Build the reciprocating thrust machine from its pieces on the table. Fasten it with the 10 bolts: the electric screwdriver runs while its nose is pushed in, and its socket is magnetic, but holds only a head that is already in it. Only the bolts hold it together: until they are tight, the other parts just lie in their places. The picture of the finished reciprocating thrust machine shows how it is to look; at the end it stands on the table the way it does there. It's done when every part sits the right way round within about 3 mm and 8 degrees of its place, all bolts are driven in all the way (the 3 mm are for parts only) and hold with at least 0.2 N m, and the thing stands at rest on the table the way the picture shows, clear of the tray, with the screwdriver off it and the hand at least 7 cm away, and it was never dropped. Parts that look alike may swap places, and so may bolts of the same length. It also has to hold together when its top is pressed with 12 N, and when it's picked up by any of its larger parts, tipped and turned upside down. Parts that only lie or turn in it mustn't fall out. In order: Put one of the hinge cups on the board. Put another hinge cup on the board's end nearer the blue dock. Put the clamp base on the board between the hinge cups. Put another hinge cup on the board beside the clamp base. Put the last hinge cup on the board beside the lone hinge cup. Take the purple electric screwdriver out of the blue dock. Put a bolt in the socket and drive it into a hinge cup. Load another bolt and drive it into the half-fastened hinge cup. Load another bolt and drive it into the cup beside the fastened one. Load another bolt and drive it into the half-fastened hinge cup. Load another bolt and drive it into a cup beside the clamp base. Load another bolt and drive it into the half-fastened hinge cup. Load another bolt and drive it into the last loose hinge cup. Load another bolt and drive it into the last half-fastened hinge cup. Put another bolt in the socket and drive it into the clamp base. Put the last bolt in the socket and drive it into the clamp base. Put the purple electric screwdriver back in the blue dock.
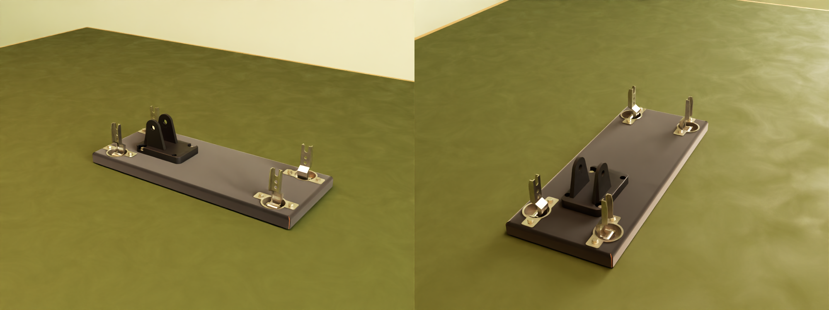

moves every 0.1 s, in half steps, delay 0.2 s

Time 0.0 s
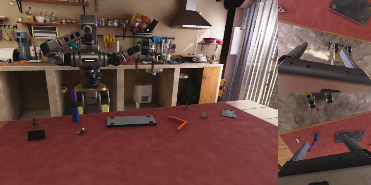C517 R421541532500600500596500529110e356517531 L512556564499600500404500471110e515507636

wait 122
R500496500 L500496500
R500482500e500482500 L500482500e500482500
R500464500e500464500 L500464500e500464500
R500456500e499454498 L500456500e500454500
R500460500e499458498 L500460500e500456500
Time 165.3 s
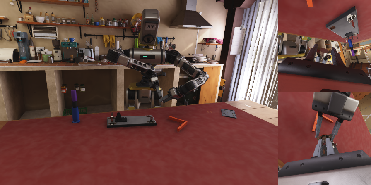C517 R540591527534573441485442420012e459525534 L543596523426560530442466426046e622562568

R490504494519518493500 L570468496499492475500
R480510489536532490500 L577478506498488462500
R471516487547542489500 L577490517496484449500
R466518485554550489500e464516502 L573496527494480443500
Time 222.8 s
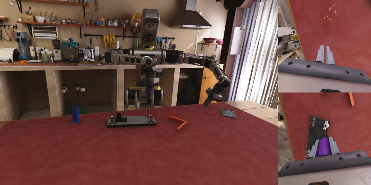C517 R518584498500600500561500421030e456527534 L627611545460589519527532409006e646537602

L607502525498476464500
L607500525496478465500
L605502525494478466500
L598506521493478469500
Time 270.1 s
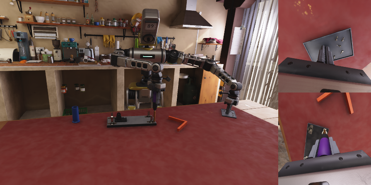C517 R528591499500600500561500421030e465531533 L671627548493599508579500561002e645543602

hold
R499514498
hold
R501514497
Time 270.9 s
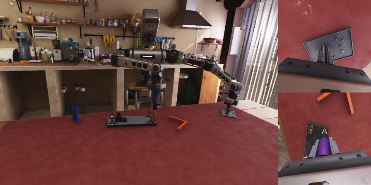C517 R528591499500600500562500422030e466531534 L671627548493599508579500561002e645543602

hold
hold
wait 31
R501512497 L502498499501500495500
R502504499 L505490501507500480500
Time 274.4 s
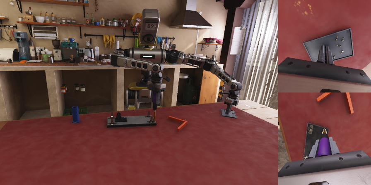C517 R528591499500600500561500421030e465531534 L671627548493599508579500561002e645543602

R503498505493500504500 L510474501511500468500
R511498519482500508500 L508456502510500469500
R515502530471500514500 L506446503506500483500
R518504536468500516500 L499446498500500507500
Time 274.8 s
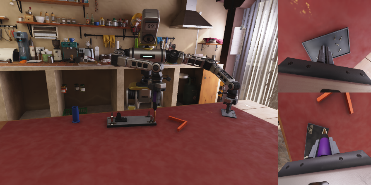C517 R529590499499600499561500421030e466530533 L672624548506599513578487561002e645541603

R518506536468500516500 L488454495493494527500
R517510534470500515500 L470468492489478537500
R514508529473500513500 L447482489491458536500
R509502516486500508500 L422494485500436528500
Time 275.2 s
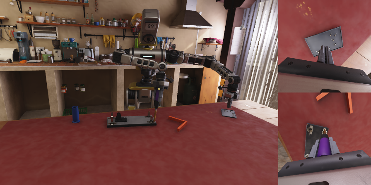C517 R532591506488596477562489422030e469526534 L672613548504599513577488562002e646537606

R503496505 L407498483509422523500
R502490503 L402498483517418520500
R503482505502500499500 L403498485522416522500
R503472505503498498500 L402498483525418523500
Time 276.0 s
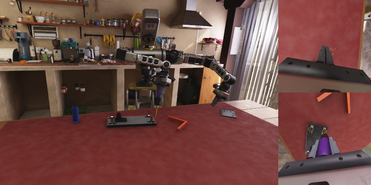C517 R535586511483593468563485424030e473522535 L635610541459591506484487598002e646538606

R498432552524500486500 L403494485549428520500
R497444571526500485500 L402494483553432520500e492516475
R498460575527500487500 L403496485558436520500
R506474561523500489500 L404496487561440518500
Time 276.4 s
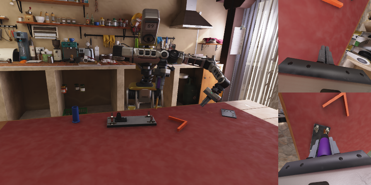C517 R534572517491598482562491422030e467517535 L613609538441581508442452566002e645542602

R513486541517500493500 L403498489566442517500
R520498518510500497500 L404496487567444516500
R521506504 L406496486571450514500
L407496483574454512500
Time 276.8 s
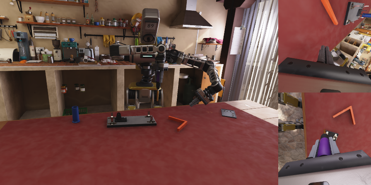C517 R535565530500600498562499421030e464517534 L592608535427567512433426506002e643547596

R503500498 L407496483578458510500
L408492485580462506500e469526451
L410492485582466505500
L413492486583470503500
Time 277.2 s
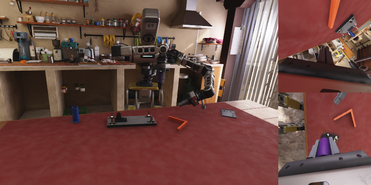C517 R538566530500600500562500421030e466517534 L571607531416552518448435444002e637555587

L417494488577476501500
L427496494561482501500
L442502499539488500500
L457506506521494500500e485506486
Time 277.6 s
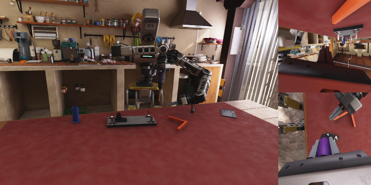C517 R538566530500600500562500421030e466517534 L550605528410534527467487406002e627562575

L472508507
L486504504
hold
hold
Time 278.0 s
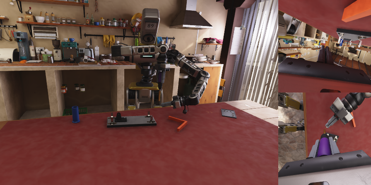C517 R538566530500600500562500421030e466517534 L542606529409531528471500404002e624563573

hold
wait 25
R508504498
R518508494
R517510493
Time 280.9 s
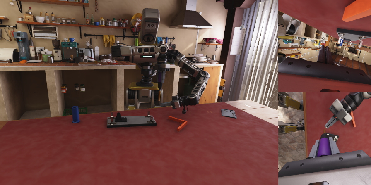C517 R539566530500600500562500421030e467518534 L541606529409531528471500404002e624563573

R511508496
R506508499
R502508499500506500500
R500506500500540500500
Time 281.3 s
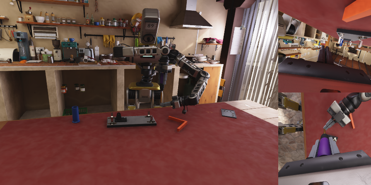C517 R541568529500600500562500421030e469518534 L541606529409531528471500404002e624563573

R498502501500580500500 L500498500
R498502501500598500500
R500502500500602500500 L500496500501500502500
R500502500500604500500
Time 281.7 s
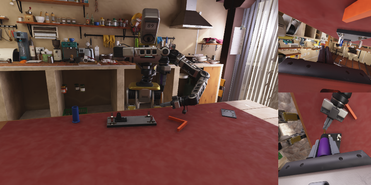C517 R541569529500600500526500403030e470518534 L542606529409531528471500404002e624563573

R500502500498604501500
R500502500498604501500
R500502500500598500500
R500504500500556500500 L500498500
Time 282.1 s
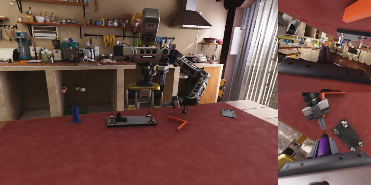C517 R542570529500600500442500418030e470516535 L542606529409531528471500404001e624563573

R500504500500506500500
R501504502500488500500
hold
hold
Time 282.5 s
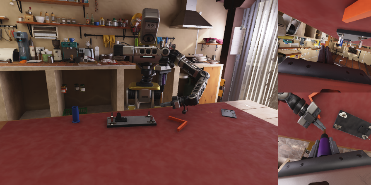C517 R542570529500600501426500432030e470516535 L542606529409531528471500404002e624563573

R500502500
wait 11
R500496500
R500492500500486500500
R500492500499450498500
R500496500499418498500
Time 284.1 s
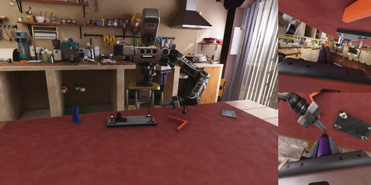C517 R542569529500600501428500430030e470516535 L541606529409530528471500404002e624563573

R500498500500406500500
R500498500500404500500
R502498499500402500500
R500498500500402500500
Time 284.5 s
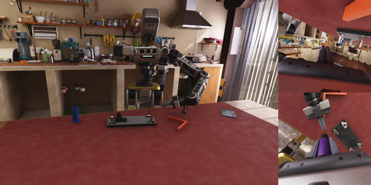C517 R541569529500600500471500404030e469517535 L541606529409530528471500404002e624563573

R501498502500402500500
R500500500500416500500 L500500500
R500502500500452500500
R500504500500498500500
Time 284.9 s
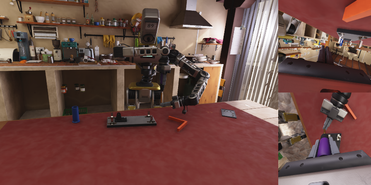C517 R542569529500600500543500410030e470519534 L542606529409530528471500404002e624563573

R500504500500550500500
R500502500500588500500
R500502500500602500500
R500502500500604500500
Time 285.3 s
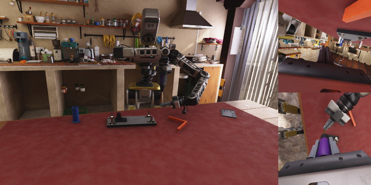C517 R542569529500600500547500412030e470519534 L542606529409531528471500404002e624563573

R500502500500604500500
R500502500500604500500
R500502500500604500500
R500502500500588500500e499486503
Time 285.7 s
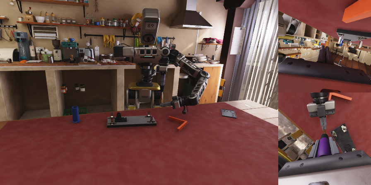C517 R542570529500600500472500404030e470518535 L542607529409531528471500404002e624563573

R500502500498538501500
R500502500497498499500
R500502500499490498500
hold
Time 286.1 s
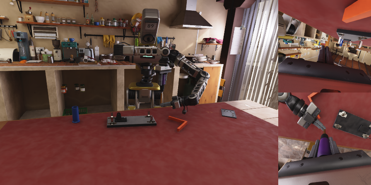C517 R542570529500600501424500435030e470516535 L542606529409531528471500404001e624564573

hold
R500502500500498500500
hold
hold
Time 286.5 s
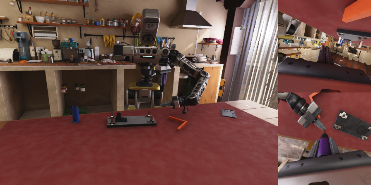C517 R542570529500600501427500432030e470516535 L542606529409531528471500404001e624563573

hold
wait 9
R500500500500496500500
R500490500500490500500
R498484501500478500500
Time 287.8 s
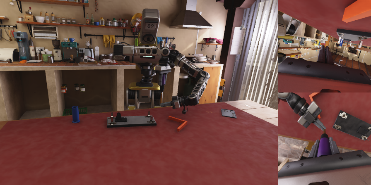C517 R542570529500600501427500431030e470516535 L542606529409531528471500404002e624563573

R497486502499454498500
R495490503499430498500
R492494502500420500500
R494496501500418500500
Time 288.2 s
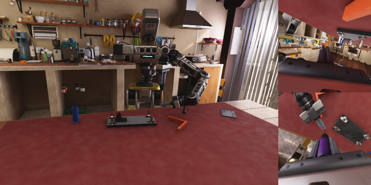C517 R541567529500600500447500415030e469515535 L542606529409530528471500404002e624563573

R496496500500418500500
R495496503500420500500
R493496504500420500500
R493496504500422500500
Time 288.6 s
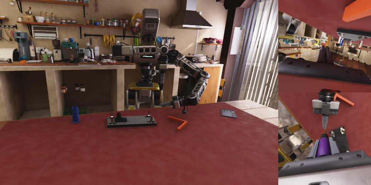C517 R540567530500600500514500401030e468517535 L542606529409530528471500404002e624563573

R497496502500434500500
R498498501500452500500
R498498501500476500500
R498498501500492500500
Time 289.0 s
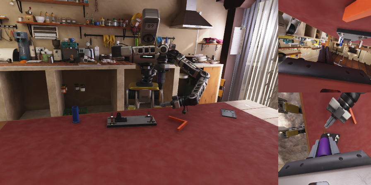C517 R539566530500600500556500417030e467518534 L542606529409530528471500404002e624563573

hold
hold
hold
hold
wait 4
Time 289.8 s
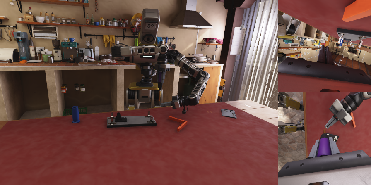C517 R538566530500600500562500421030e466518534 L542606529409530528471500404002e624563573

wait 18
R503500498
R510506494
R515510494
R513510495
R511508498
R504508500
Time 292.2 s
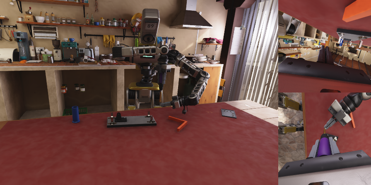C517 R540568529500600500562500421030e468519534 L542606529409530528471500404002e624563573

R500506500500516500500
R500504500500556500500
R500504500500590500500
R500504500500602500500
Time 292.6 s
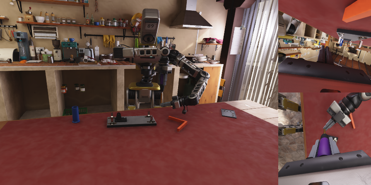C517 R541570529500600500558500418030e469520534 L542606529409531528471500404002e624563573

R500504500500604500500
R500504500500604500500
R501502502500604500500
R500502500500604500500
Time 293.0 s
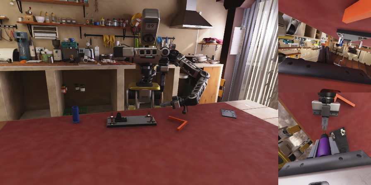C517 R542570529500600500480500402030e470518535 L542607529409531528471500404002e624563573

R500502500500584500500
R500502500500534500500
R500504500498496501500
hold
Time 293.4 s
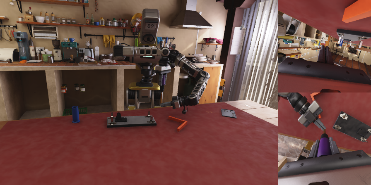C517 R542570529500600501426500433030e470517535 L542606529409531528471500404001e624563573

R500502500499496498500
hold
hold
hold
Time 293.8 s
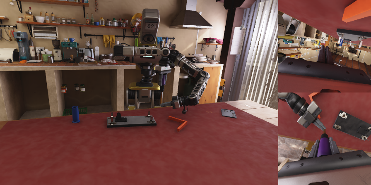C517 R542570529500600500427500432030e470517535 L542606529409531528471500404002e624563573

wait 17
L500498500500500500514
L500498500500500500507
L500500500
hold
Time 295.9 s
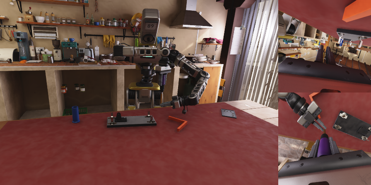C517 R542570529500600500427500431030e470517535 L541606529409530528471500404016e624563573

R500498500
hold
L500502500500500500497
L500502500500500500507
R500496500500498500500 L503502501
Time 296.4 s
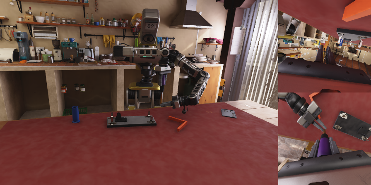C517 R542571529500600500427500431030e469517535 L541606529409530528471500404009e624563573

R497486499500492500500 L517500497
R494476497500484500500 L534498491499500498515
R487482489500464500500 L559500493496500493504
R479496484500444500500 L580504502492502486500
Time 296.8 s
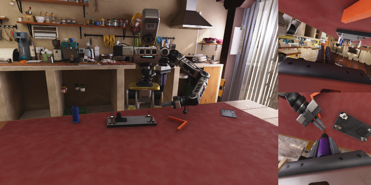C517 R541569529500600500430500428030e469517535 L544606528409531528471500404020e625563573

R475506480500434500500 L595506512486502480500
R473508481500430500500 L600504520484502477500e546454538
R473508481498430501500 L602504524485504474500
R473508481498430501500 L603506521485504474500
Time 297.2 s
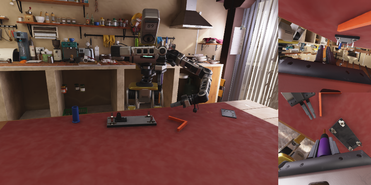C517 R537569525501600500466501406030e465518534 L562607530413543525470496405010e631558578

R474508483501430502500 L603508518484504472500
R474506483501430502500 L603506518486504471500
R473510481500430500500 L603506521487506473500
R473516481500434500500 L601508522485506474500
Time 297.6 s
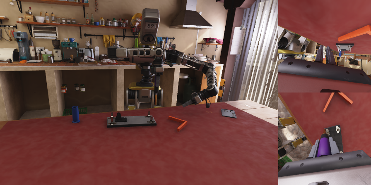C517 R531571521500600500518500402030e460520534 L584608534425562521466491406010e639549587

R480532486500450500500 L599508523487506473500
R488548491500466500500 L600506525486506471500
R495550496500482500500 L605506525486506471500
R499542498 L607506525487506473500
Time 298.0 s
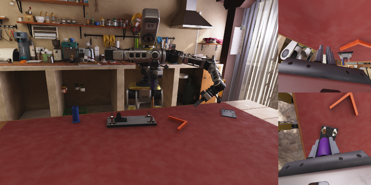C517 R526576518500600500558500418030e456523534 L607610539440578516460489409010e644542596

R503534501 L609504524488506472500
R500528500 L608502523488506472500
R500516500 L606502519488506472500
L604506520488506472500
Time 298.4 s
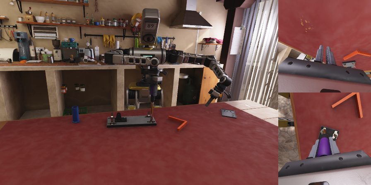C517 R525586517500600500562500421030e455528534 L630611544458590510454488412010e646536605

L605506522487508470500
L608504523489508469500
L609502524490506471500
L606502524490506471500
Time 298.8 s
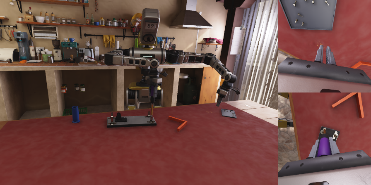C517 R525587517500600500561500421030e455529534 L653612549479598503447491416010e647532611

L601504522491508473500
L594508519492506475500
L570520512495504480500
L540532509496502486500
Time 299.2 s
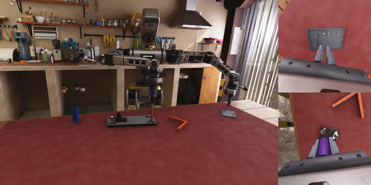C517 R525587517500600500561500421030e455529534 L676613554499600496441496419010e647529615

L516536504
L506532503
L501522502
hold
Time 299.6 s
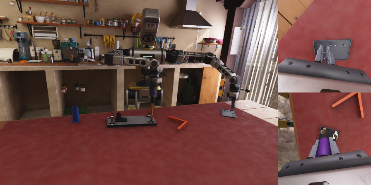C517 R525587517500600500561500421030e455529534 L684619555508600494440500420010e647530614

hold
hold
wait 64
R500500500 L500510500500490500500
R500502500 L503522501500476500500
